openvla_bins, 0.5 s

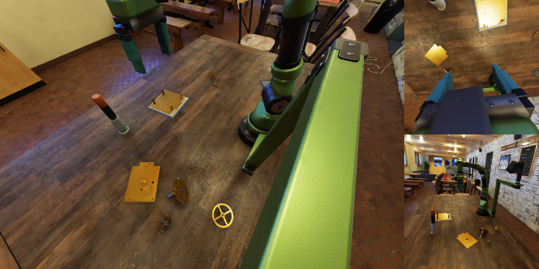R -128 -202 355, 3 56 83, 49 -73 47, 94. Camera 534, 0 -55 -83

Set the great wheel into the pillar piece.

123 203 118 119 122 62 146
